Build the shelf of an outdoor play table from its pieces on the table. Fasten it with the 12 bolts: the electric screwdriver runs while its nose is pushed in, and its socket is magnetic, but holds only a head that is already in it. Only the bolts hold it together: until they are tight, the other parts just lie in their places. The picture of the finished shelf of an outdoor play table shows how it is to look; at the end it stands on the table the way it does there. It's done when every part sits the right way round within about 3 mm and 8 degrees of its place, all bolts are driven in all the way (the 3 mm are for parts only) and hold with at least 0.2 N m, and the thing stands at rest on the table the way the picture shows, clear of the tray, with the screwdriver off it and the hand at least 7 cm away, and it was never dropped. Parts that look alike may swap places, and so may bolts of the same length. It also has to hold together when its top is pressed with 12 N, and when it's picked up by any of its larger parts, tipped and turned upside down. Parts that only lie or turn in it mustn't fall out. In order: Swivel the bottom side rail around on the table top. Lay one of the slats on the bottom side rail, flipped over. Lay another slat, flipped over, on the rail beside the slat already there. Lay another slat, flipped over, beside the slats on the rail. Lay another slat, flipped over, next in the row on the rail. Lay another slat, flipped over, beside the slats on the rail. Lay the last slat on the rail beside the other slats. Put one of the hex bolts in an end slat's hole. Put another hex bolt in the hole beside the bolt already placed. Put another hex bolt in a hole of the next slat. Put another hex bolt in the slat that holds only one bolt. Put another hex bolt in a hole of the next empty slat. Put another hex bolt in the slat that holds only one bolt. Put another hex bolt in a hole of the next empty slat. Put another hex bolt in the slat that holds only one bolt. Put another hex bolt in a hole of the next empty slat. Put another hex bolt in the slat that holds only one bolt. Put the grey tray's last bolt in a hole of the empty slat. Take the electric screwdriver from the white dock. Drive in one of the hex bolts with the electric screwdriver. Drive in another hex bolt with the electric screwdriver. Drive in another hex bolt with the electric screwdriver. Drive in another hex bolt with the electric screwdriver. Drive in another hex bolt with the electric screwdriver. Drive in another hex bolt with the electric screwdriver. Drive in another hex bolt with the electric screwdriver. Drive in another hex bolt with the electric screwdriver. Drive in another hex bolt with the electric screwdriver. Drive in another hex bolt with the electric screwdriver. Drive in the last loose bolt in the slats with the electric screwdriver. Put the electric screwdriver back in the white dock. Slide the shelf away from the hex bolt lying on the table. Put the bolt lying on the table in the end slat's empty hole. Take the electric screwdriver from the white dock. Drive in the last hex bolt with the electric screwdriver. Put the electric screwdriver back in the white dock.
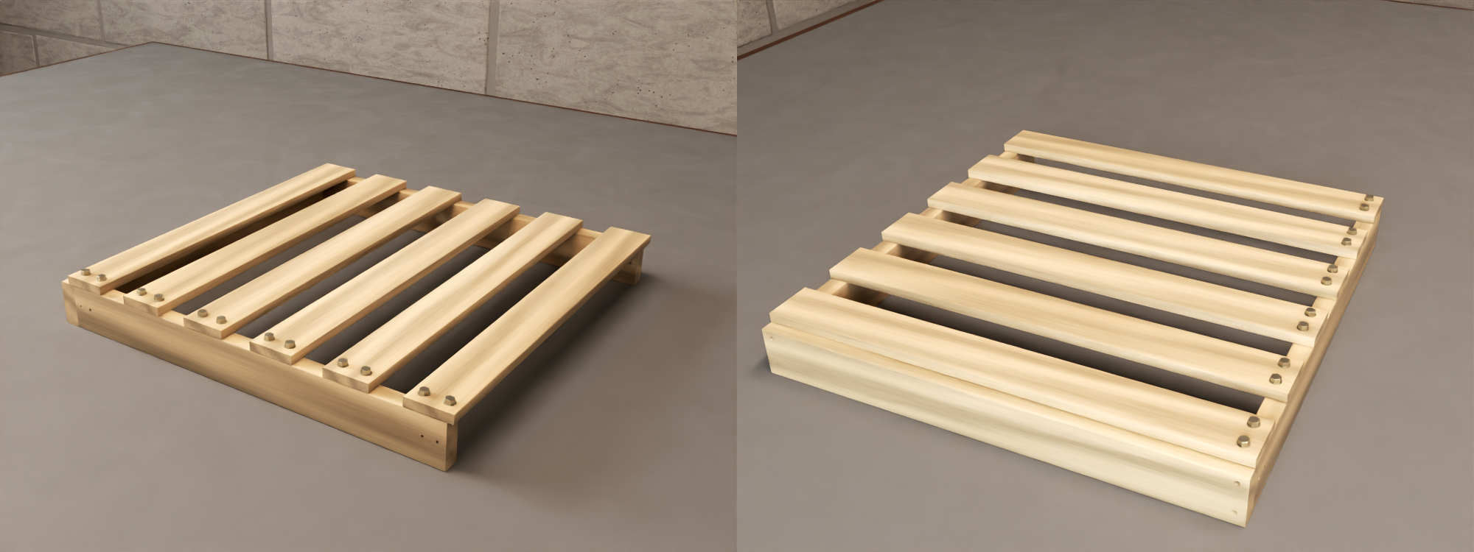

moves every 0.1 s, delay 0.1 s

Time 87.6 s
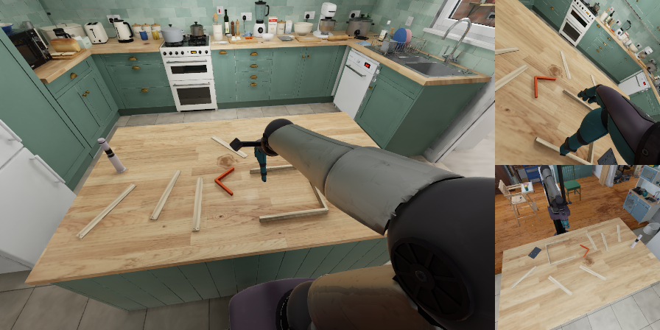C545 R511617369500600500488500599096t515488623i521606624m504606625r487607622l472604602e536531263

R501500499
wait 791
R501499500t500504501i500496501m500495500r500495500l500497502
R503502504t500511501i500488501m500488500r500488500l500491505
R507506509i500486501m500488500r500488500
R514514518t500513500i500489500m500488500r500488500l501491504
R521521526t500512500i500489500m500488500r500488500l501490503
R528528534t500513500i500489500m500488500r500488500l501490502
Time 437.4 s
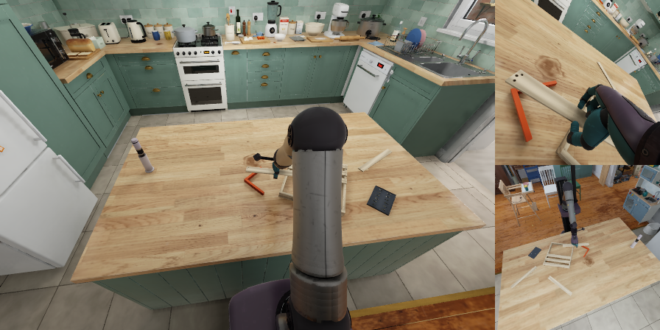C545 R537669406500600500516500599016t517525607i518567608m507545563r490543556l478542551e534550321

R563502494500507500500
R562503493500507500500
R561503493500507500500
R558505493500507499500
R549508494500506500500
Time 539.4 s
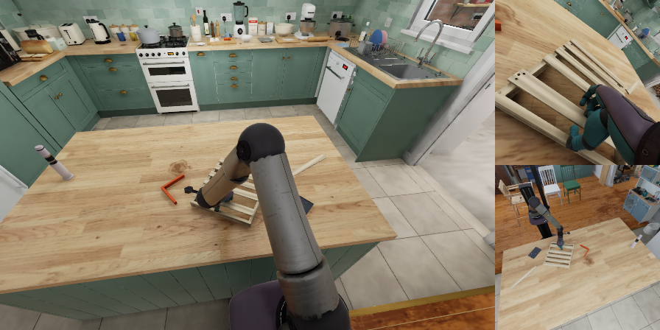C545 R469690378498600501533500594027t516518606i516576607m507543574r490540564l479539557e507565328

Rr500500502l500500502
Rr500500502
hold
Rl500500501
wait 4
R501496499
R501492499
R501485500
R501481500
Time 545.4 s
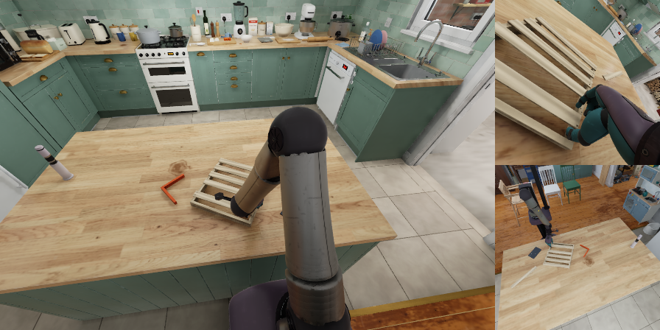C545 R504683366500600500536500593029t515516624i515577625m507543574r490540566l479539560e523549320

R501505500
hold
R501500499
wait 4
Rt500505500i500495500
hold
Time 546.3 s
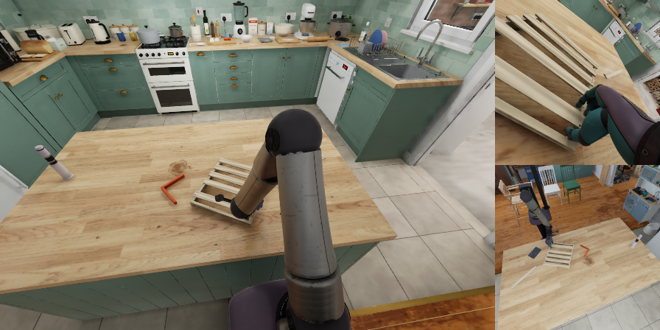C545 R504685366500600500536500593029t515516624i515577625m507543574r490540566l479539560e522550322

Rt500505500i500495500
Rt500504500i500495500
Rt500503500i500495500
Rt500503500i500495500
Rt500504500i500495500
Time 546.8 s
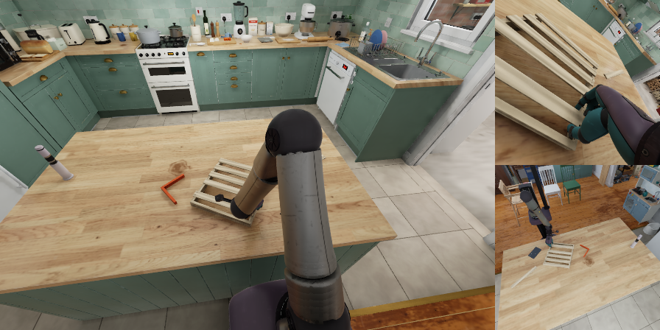C545 R504685366500600500536500593019t515523624i515570626m507543574r490540566l479539560e522550322

Rt500501500i500498500
Rt500505499i500494498m500500498r500500498l500500499
Rt500507498i501492497m500500497r500500497l501500497
Ri501492498m500500497
Rt500509498i501492498m500500497r500500497l501500497
Ri501492499m500500497r500500497
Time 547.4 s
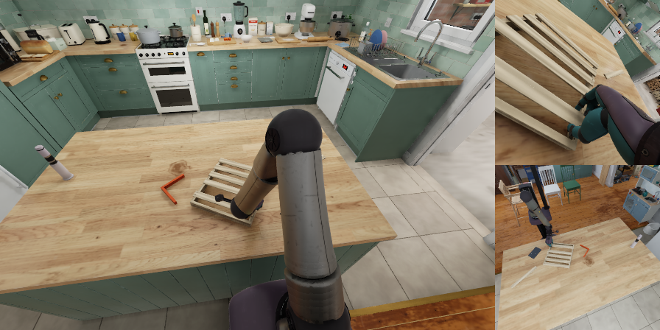C545 R504685366500600500536500593016t515524624i515567625m507544572r491540564l479539557e522550322

Rm500500497l500500498
Rm500500497r500500497l500500498
Rm500500497l500500498
Rm500500497r499501497l500501498
Rm500500497l500501498
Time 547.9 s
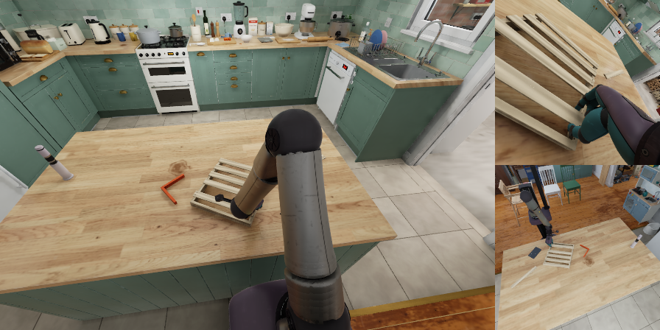C545 R504685366500600500536500593016t515524624i515567626m507544566r491540559l479539554e522550322

R501497499m500501498
R501494499r500501499l500501499
R500486500501500501500
R499477500501500502500t501508499r500502499l500501499
R497465501502500504500
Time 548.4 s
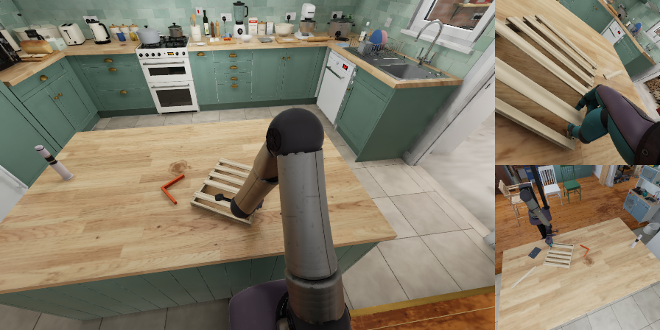C545 R501685365500600501536500593017t515524624i515567626m507545564r490541557l478541552e521552320

R495456502502500505500
R492449504502500505500
R489446504502500506500
R484445505502499506500
R481446506502499506500
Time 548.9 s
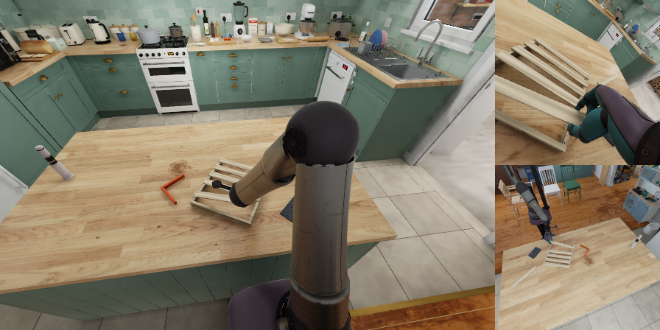C545 R500664367493600503537499593017t515524624i515567626m507545564r490543557l478542551e528538304

R476448508502500506500
R473451510502500506500
R469453511502500506500
R467455513502500506500
R464457514502500506500
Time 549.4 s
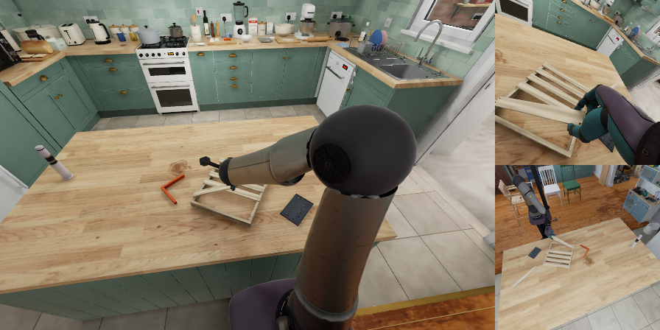C545 R489641372484599507536499593016t516524624i515566626m507545564r490543557l478542551e531532290

R461460514502500506500
R457464514502500506500t500509498i501492498e498504510
R455469515502500506500
R454473517503500506500i501492498
R453476517503500507500
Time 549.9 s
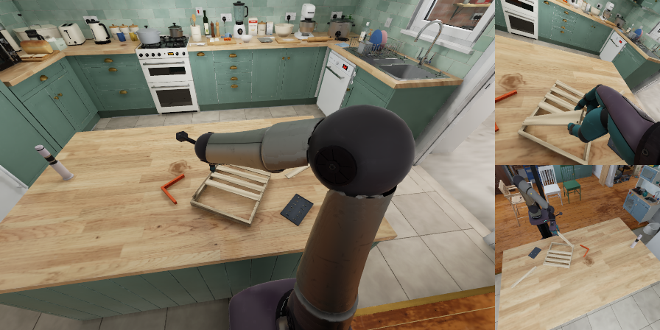C545 R471624379476597510537500593014t515526624i515565625m507545564r490543557l478542551e531532292

R454480516502500507500
R456483515502500506500
R470485510502500504500
R488484504
R514484495500500500500
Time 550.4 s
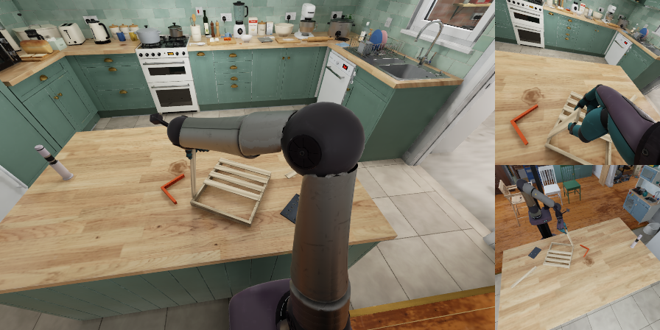C545 R450615386468594513537500593013t515526624i515565625m507545564r490543557l478542551e524536301

R535485487499500497500
R549489481498500494500
R554492479497500491500
R556495478496500489500
R556497479495500488500
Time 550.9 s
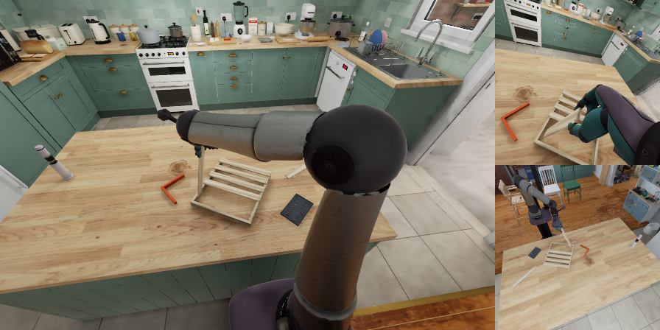C545 R464610381473596511537499593013t515526624i515565625m507545564r490543557l478542551e530532290

R557499479495500487500
R557499479495500487500t501507499
R557499478495500487500
R556499478495500487500
R553501480495500488500
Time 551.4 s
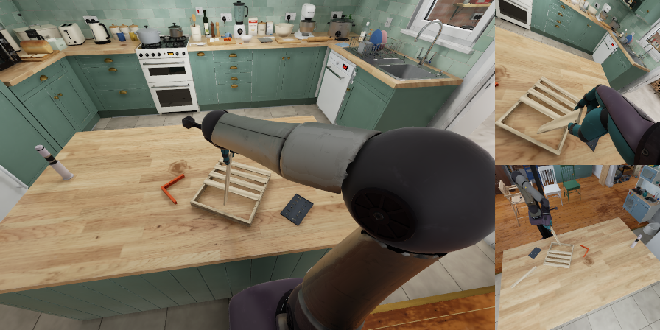C545 R489610371492600504536499593014t515526624i515565625m507545564r490543557l478542551e534529274

R548502482496500489500
R541502485496500491500
R534502487497500493500
R525502490498500495500
R517502493499500497500
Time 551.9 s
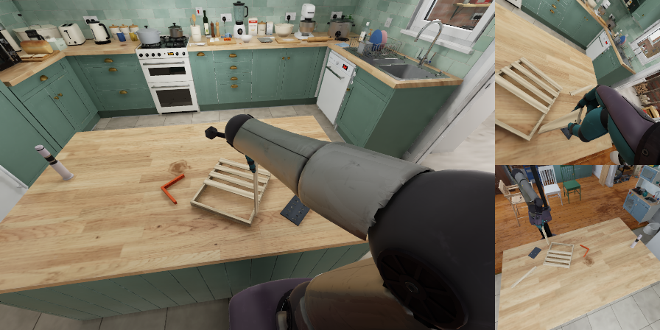C545 R511611363508600497536500593014t515526624i515565625m507545564r490543557l478542551e534528261

R509501497499500498500
R505500499
hold
hold
hold
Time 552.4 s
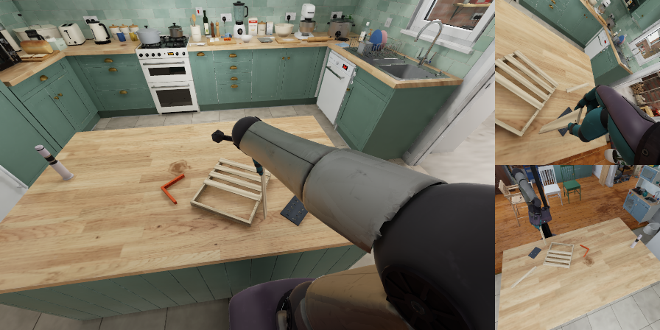C545 R514611362510599496536500593014t515526624i515565625m507545564r490543557l478542551e534528260

hold
hold
hold
hold
hold
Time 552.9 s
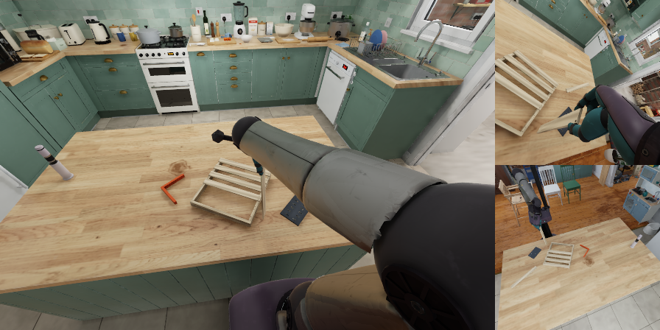C545 R514611362510599496536500593014t515526624i515565625m507545564r490543557l478542551e534528261

R501500499
hold
hold
R501501499
R502505499t501508498
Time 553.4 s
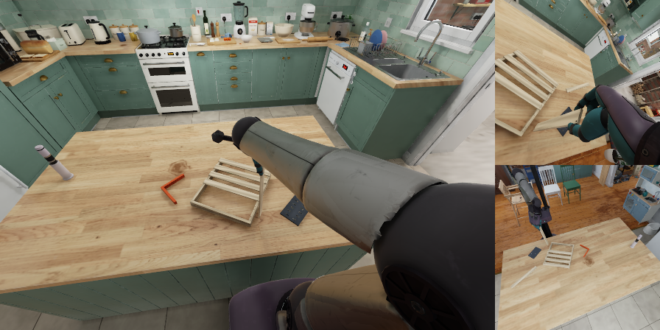C545 R514611362510599496536500593014t515526624i515565625m507545564r490543557l478542551e534528260

R502511499
R501517499
R496519501
R489518504
R479513508
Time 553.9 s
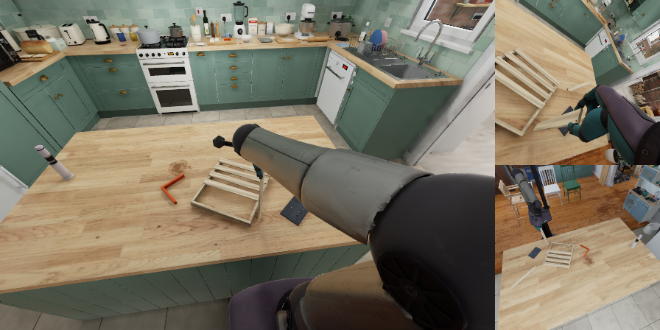C545 R514617362510599496536500593013t516526624i515565625m507545564r490543557l478542551e535528265

R469508512501500501500
R460505515501500502500
R454505517501500502500e498505545
R451508517501500502500
R451511517501500503500
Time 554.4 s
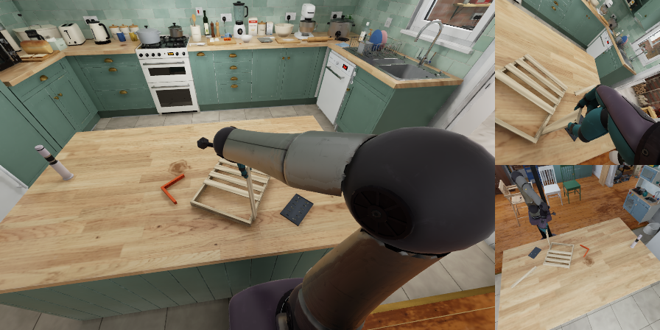C545 R498621368509600497536500593013t516526624i515565625m507545564r490543557l478542551e534530283

R452516516501500503500
R453519516501500503500
R455523516502500503500
R456526516
R459530515502500503500
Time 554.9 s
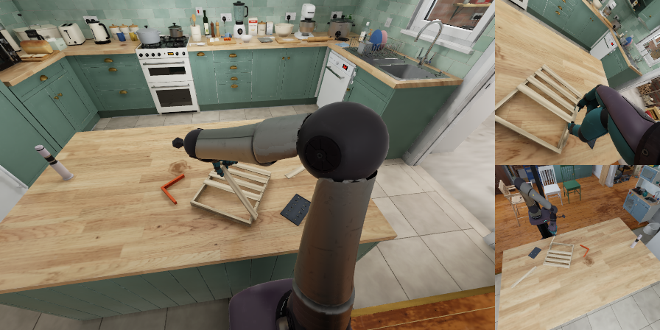C545 R476630376505600498536500593013t516526624i515565625m507545564r490543557l478542551e526537302

R461533513e476525537
R465536512501499503500
R467539512
R470542511501500502500
R472544510501500502500
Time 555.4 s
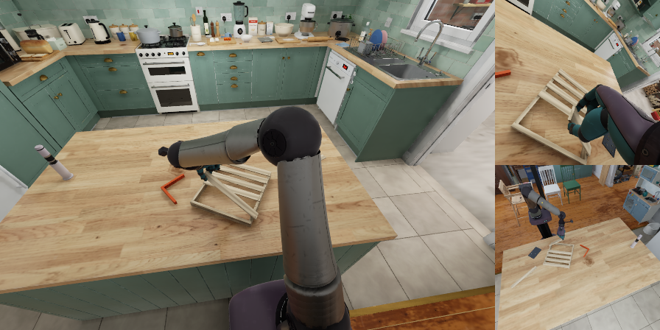C545 R457648382502600499535500594013t516526624i515565625m507545564r490543557l478542551e512552317

R476545509
R480544508
R484540506e479529519
R488535504
R492528502
